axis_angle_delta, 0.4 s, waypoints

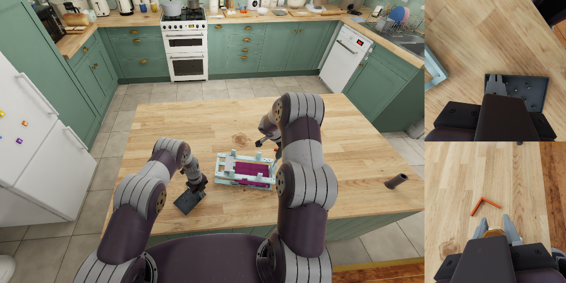R 520 -404 257, 11 -63 -77, -98 -20 2, 35. L 423 15 18, -22 -16 -96, -59 81 0, 2. Base. Camera 20 -8 920, 64 -6 -76, -9 -100 0

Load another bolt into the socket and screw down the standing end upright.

right position: 0.0 0.0 0.2; rotation: 0.89 -0.44 -0.09 0.4; gripper: 2.6
left position: 0.0 0.0 0.0; rotation: -0.62 -0.78 -0.02 0.1; gripper: 0.0
base: 0.0 0.0 0.0
